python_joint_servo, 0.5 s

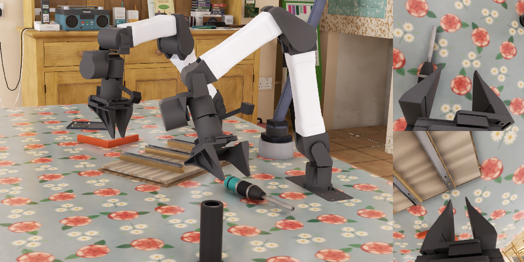R joints 28 41 56 79 93 100, 455 -49 85, 8 -2 -100, 94 32 7, 28. L joints 14 12 114 68 120 -62, 319 361 79, -9 54 -84, 98 18 2, 66. Camera 938 1542 473, -40 -89 -22, -92 40 2
right.servo_j([0.494, 0.719, 0.986, 1.378, 1.624, 1.737])
right.gripper.move(0.028)
left.servo_j([0.237, 0.202, 1.992, 1.193, 2.101, -1.079])
left.gripper.move(0.066)

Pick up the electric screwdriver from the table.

right.servo_j([0.283, 0.645, 1.096, 1.352, 1.681, 1.673])
right.gripper.move(0.023)
left.servo_j([0.350, 0.211, 2.008, 1.222, 2.064, -0.964])
